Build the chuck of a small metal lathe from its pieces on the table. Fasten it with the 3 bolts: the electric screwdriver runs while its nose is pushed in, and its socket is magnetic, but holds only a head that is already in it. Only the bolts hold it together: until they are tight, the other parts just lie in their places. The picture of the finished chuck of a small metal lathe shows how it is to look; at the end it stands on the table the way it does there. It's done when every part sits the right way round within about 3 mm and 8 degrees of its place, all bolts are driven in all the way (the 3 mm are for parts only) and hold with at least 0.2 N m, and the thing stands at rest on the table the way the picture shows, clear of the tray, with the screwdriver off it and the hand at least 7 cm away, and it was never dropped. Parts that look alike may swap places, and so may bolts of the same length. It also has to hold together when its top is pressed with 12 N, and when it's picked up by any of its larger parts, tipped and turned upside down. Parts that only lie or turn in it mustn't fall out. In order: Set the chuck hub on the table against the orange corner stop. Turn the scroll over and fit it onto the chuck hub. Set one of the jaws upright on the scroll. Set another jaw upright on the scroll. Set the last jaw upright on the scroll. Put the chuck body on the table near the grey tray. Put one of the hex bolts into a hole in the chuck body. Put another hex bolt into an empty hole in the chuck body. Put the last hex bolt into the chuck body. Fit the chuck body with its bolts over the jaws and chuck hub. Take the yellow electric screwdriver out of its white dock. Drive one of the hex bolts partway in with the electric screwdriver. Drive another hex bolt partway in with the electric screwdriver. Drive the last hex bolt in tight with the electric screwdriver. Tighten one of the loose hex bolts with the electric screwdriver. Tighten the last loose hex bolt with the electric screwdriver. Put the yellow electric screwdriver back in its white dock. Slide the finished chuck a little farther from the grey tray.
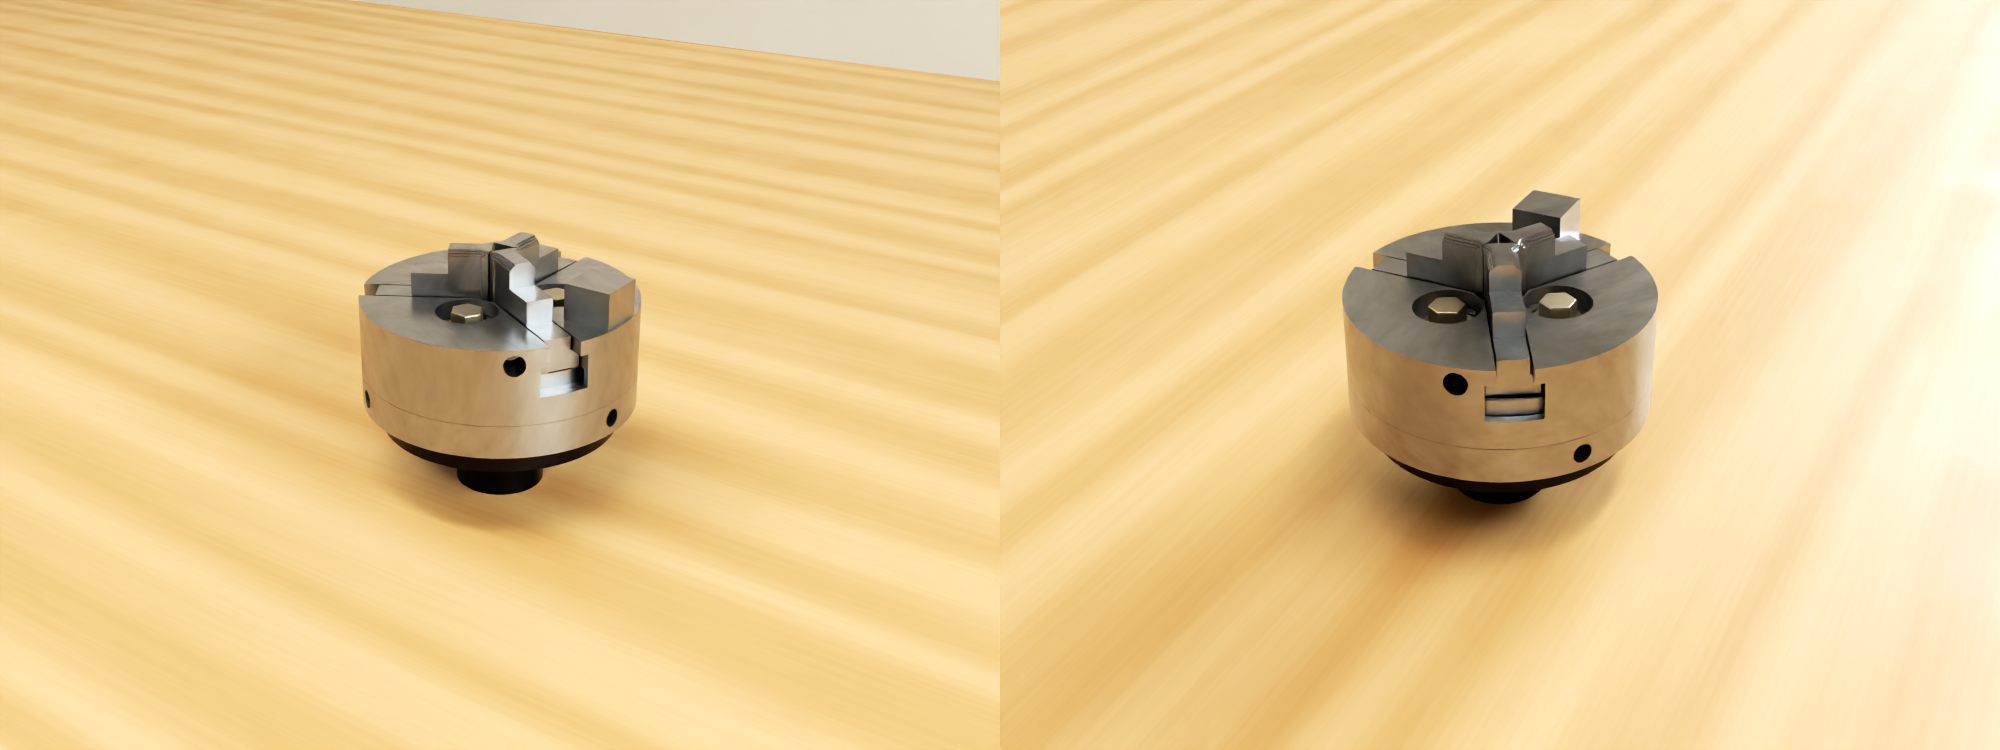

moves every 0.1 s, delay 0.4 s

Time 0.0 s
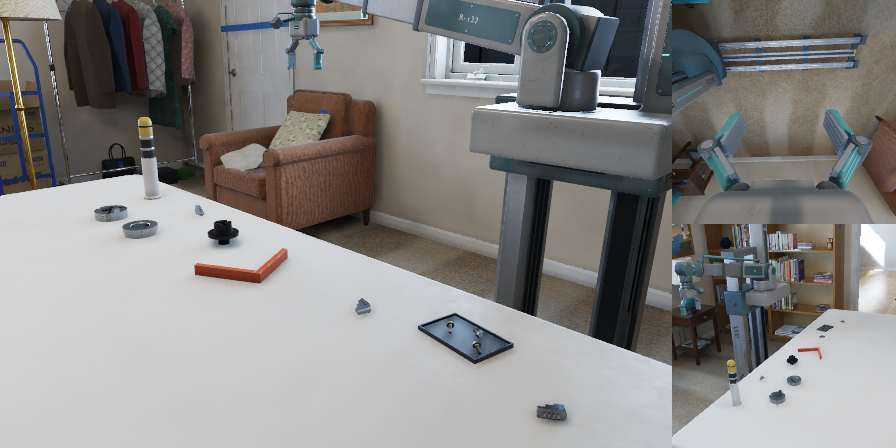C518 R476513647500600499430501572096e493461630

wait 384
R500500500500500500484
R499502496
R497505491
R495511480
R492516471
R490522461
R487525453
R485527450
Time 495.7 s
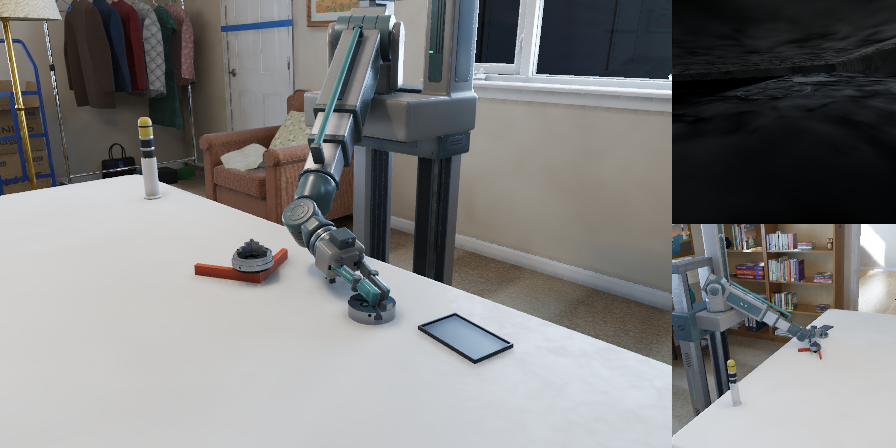C518 R513589444552524418584499554007e489562510

hold
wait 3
R500501500500500500510
hold
hold
R499501499
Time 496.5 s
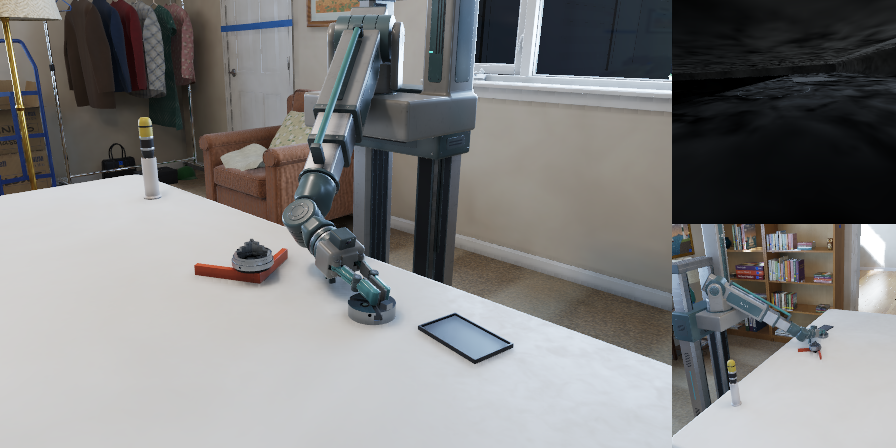C518 R513589444552524418584499554007e489562510

R500500499
R500497499
R500492500500500500540
R500487500500500500540
R500484501500500500540
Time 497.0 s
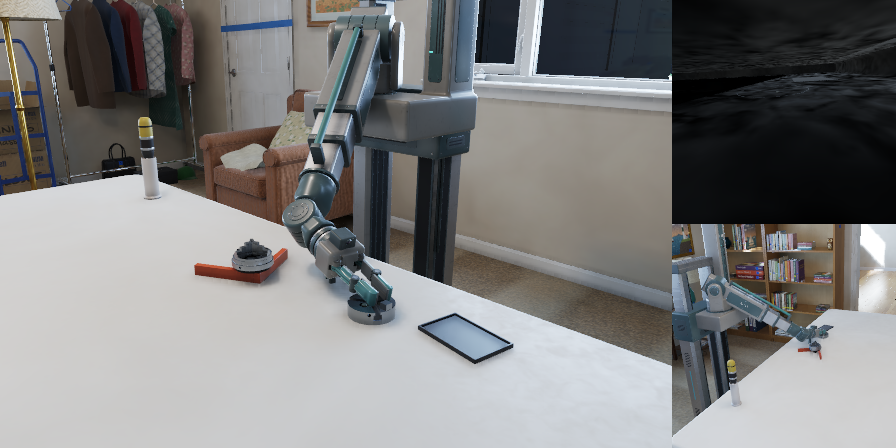C518 R513589444552524418584499554017e489562510

R500484500500500500540
R500486500500500500540
R500491499500500500529
hold
hold
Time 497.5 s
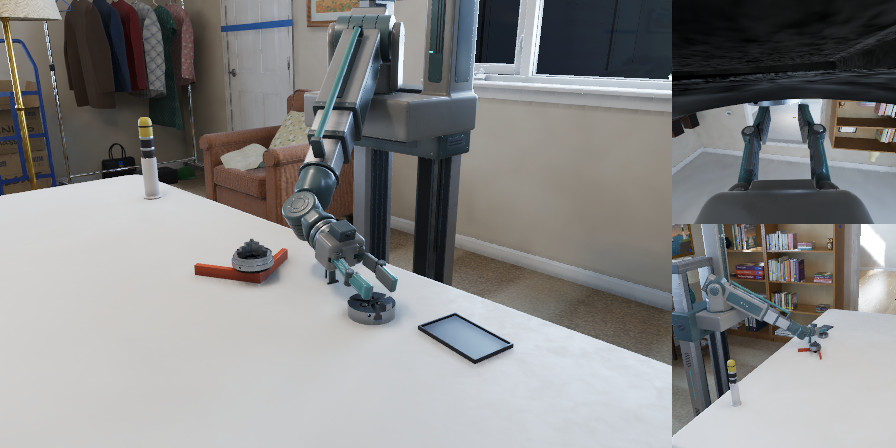C518 R513584444552524418584499554051e490558510

R500499500
hold
hold
hold
hold
hold
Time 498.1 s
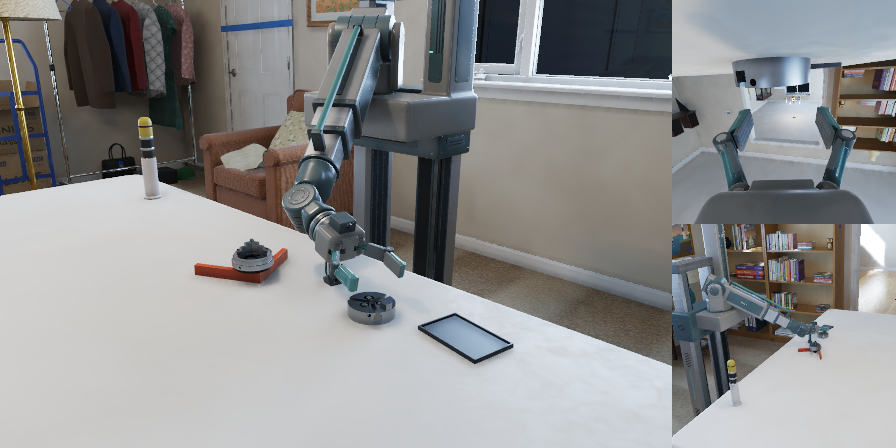C518 R513582443552524418584499554080e490556510

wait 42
R500497500
R500491499
R500488499501497502517
R500488500502491505500
R499493500503486508500
R499497500504483510500
R499501500506482511500
R499503500507482512500
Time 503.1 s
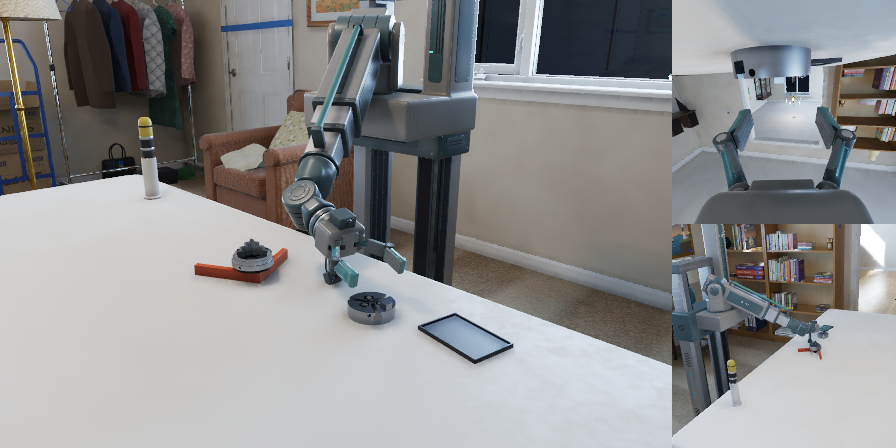C518 R513579443553525419584500555083e489552509

R499505501509483513500
R498505500510484513500
R498505501510485514500
R499505500511486515500
R499505500511486516500
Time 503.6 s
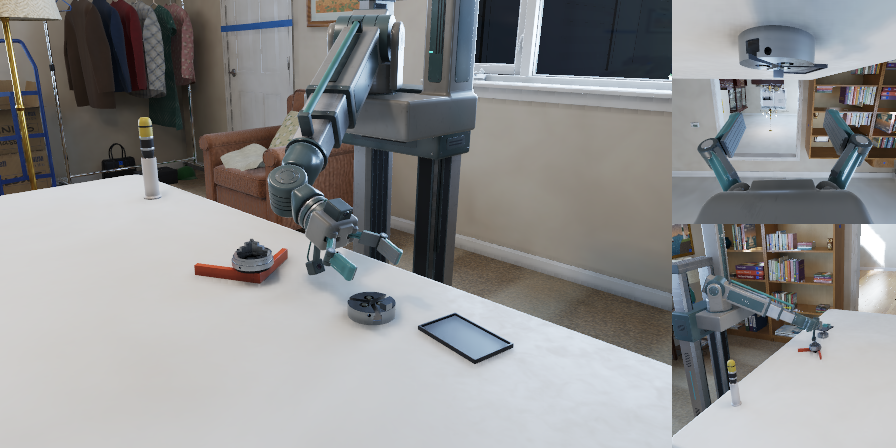C518 R513578443566539436567506574096e482545500

R499504500511487517500
R498504500511488517500
R497504501511490518500
R498505501511491518500
R497504500510492519500
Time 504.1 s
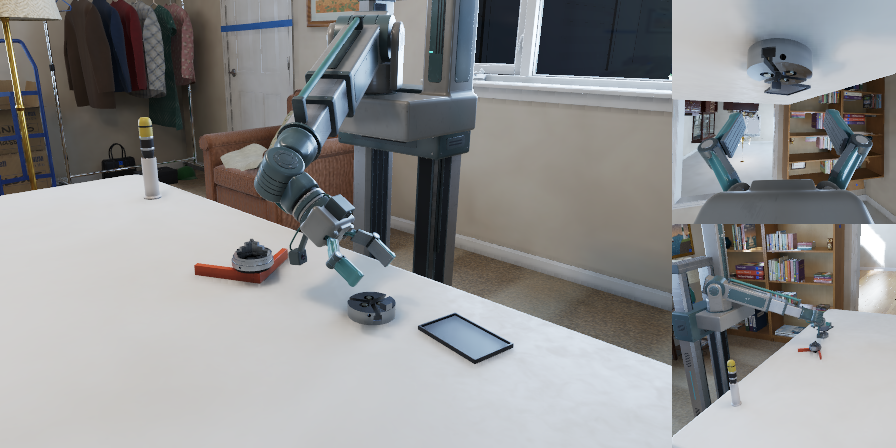C518 R513581443567562458549506587096e482537488

R497504500510493519500
R497504500510494520500
R496503500510495521500
R497504499510496521500
R497504499509497522500
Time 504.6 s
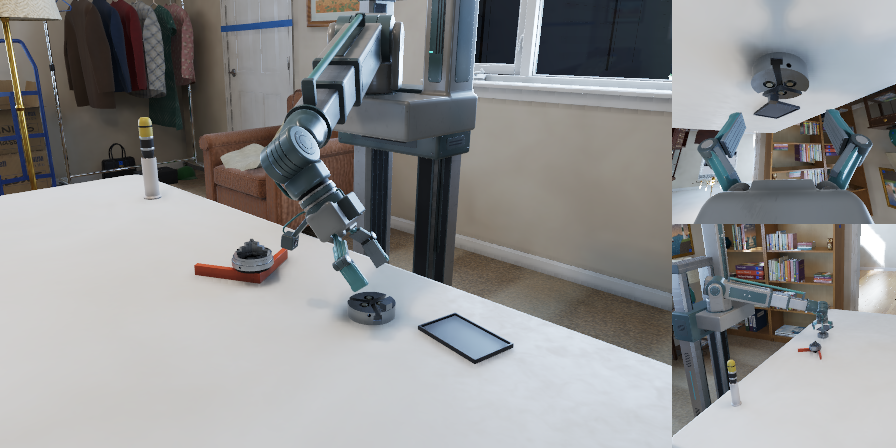C518 R512582443552582478534503594096e488529479

R497504499507498522500
R497503499506499522500
R497502499505499520500
R497501499504500517500
R498501499502500512500
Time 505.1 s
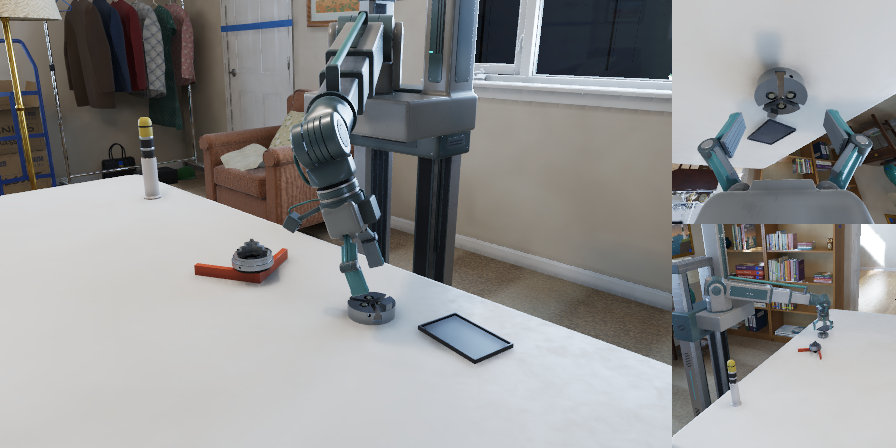C518 R510584443523597495528499596096e500524471

R498501499501500508500
hold
hold
hold
hold
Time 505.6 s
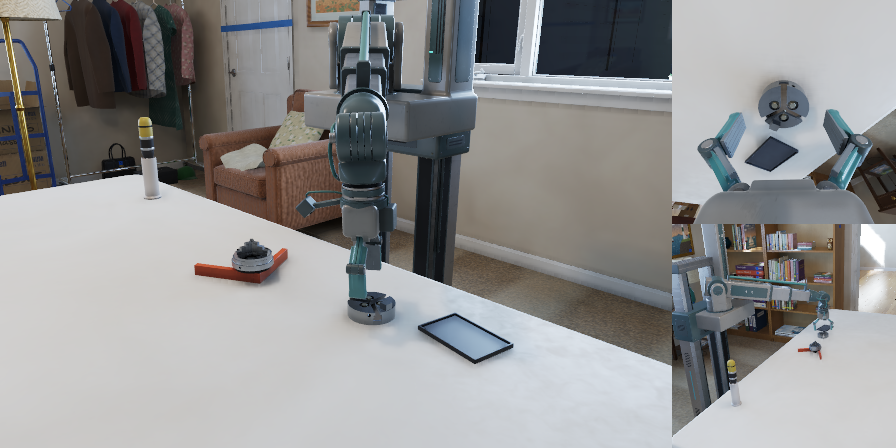C518 R509585443501600500528500596096e510523468

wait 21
R500500500500500500496
R502503500
R504507500
R506512499500500500506
R507516499
R506518498
R504519499
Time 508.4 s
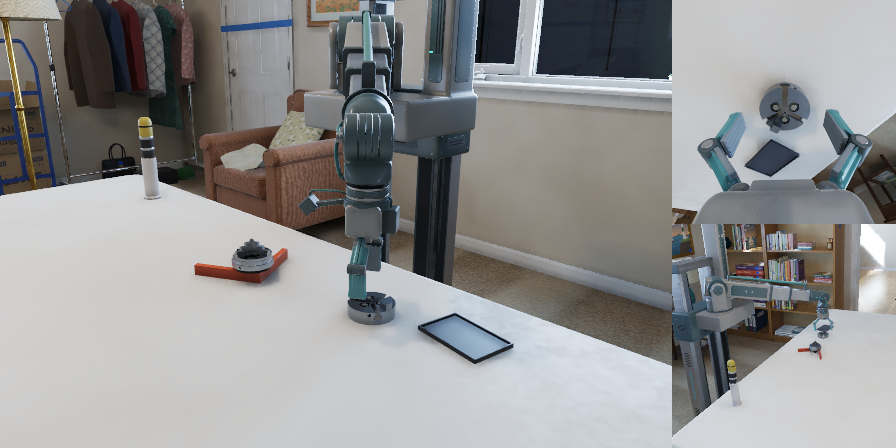C518 R509586443499600500528500596093e511524467

R502517499
R501515500
R501510501
hold
hold
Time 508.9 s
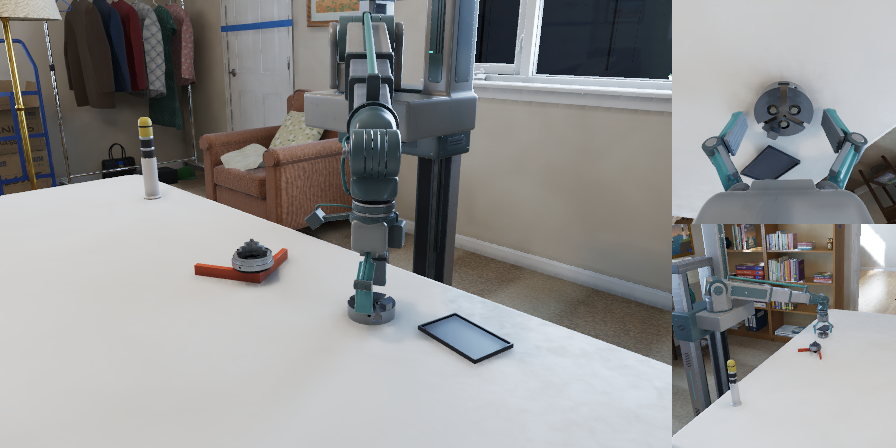C518 R512592442499600500528500596092e513530467

R500500500500500500472
hold
hold
hold
hold
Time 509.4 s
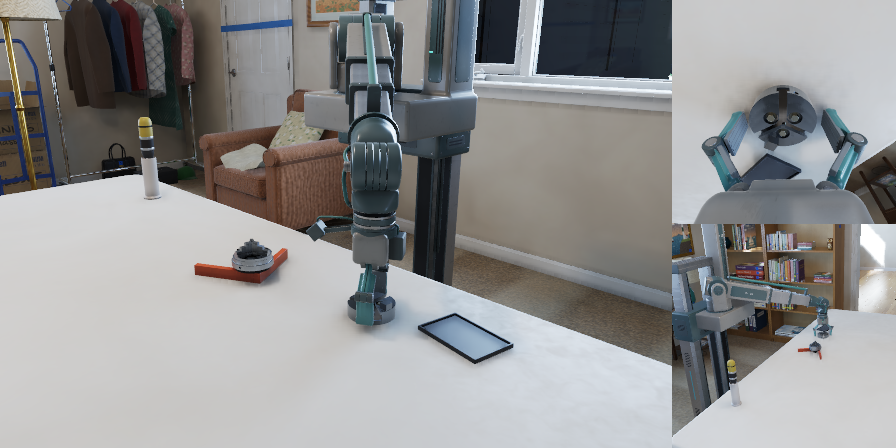C518 R512596442499600500528500596092e513532467

hold
hold
hold
hold
hold
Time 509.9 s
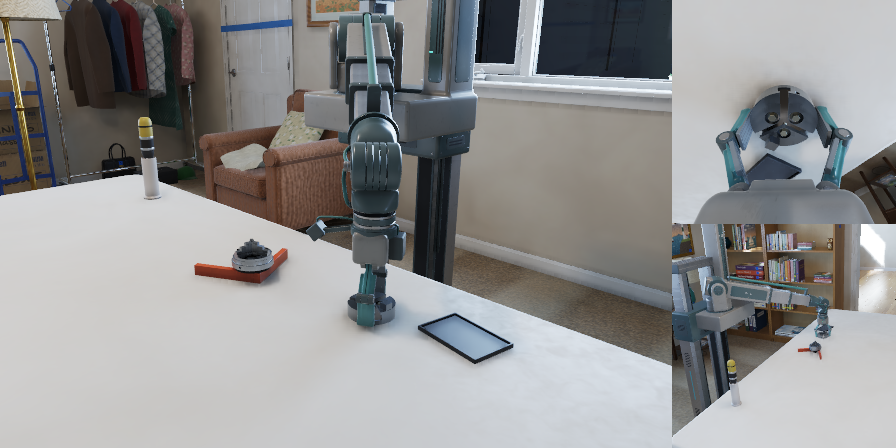C518 R512596442499600500528500596075e513532467

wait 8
R500498500
R500493500
R499485500
R496474503500502500500
R490467508500505500500
R481463517500511500500
R473461525500515500500
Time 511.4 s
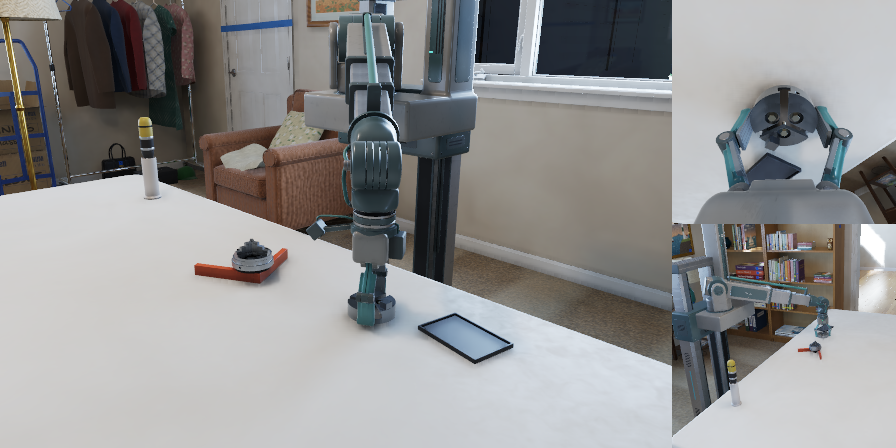C518 R512594442499600500528500596075e513531467

R466463531500519500500
R463465534500521500500
R461471534500522500500
R460476534500523501500
R460482534500523501500
